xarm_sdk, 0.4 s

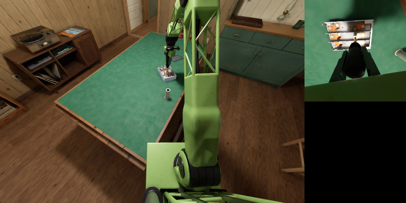R 911 43 163, 0 -1 -100, -86 -51 0, 37. Base. Head 0 54. Camera 14 195 773, 59 0 -81, 0 -100 0
arm.set_servo_cartesian([911.3, 42.7, 162.6, 179.9, -0.6, -59.5])
arm.set_gripper_position(299)
base.move(0.0, 0.0, 0.0)
head.move(-0.1, 54.1)

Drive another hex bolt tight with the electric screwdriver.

arm.set_servo_cartesian([913.0, 34.9, 193.0, 179.9, -0.6, -59.6])
arm.set_gripper_position(4)
base.move(0.1, -0.1, 0.0)
